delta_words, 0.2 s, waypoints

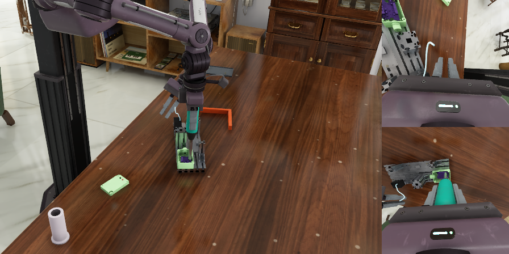R 34 677 1076, 0 100 -1, 8 -1 -100, 36. L -61 759 1258, -53 74 -41, -85 -43 32, 12. Base. Camera 873, 2 54 84, 100 -4 0

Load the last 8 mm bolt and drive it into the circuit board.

R right 1 down 1 close 10 L right 0 B500500500
